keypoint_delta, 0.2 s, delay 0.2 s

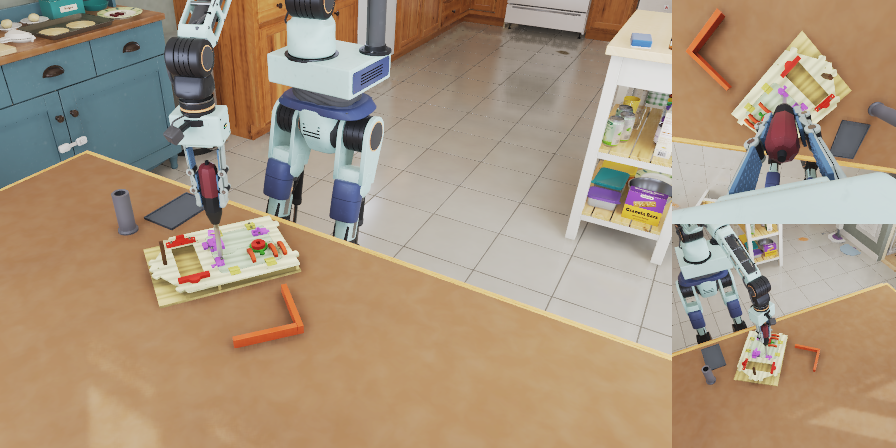R -250 589 1020, 2 100 1, -99 2 13, 34. Base. Camera 773, 0 54 84, 100 0 0

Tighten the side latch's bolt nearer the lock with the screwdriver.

R500500502467501506534499497 B500500500
